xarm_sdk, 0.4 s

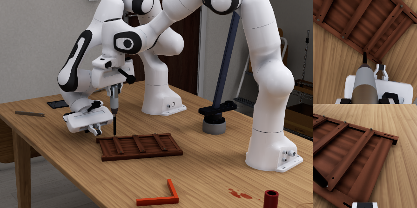R 491 -147 45, -7 85 -53, 100 9 0, 0. L 431 -114 215, -1 1 -100, 97 25 -1, 32. Camera 1359 1529 774, -54 -78 -31, -83 56 2
right.set_servo_cartesian([490.6, -147.4, 44.8, 179.5, -58.3, 95.5])
right.set_gripper_position(0)
left.set_servo_cartesian([430.5, -114.3, 215.2, -179.7, -0.6, 104.8])
left.set_gripper_position(341)

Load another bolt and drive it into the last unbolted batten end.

right.set_servo_cartesian([490.6, -147.5, 44.8, 179.5, -58.3, 95.5])
left.set_servo_cartesian([431.4, -114.5, 211.8, -179.7, -0.6, 104.7])
left.set_gripper_position(4)
